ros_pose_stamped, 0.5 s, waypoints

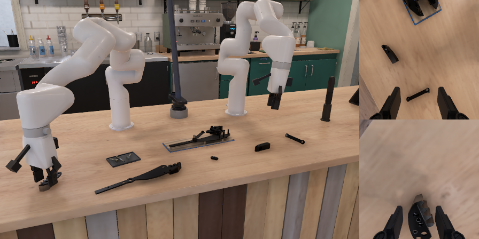R 561 -635 801, 0 0 -100, -69 -72 0, 55. L 450 289 928, 3 -14 -99, -92 38 -8, 61. Camera 1464 -474 1268, -90 29 -32, 31 95 -1
right_pose: {position: {x: 0.5614, y: -0.6350, z: 0.8013}, orientation: {x: 0.927, y: -0.374, z: 0.002, w: 0.001}}
right_gripper: {position: 0.0546}
left_pose: {position: {x: 0.4502, y: 0.2885, z: 0.9278}, orientation: {x: 0.554, y: -0.829, z: 0.069, w: 0.027}}
left_gripper: {position: 0.0615}

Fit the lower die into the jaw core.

right_pose: {position: {x: 0.5602, y: -0.6349, z: 0.7954}, orientation: {x: 0.928, y: -0.374, z: 0.003, w: 0.001}}
left_pose: {position: {x: 0.4502, y: 0.2886, z: 0.9279}, orientation: {x: 0.554, y: -0.829, z: 0.068, w: 0.027}}
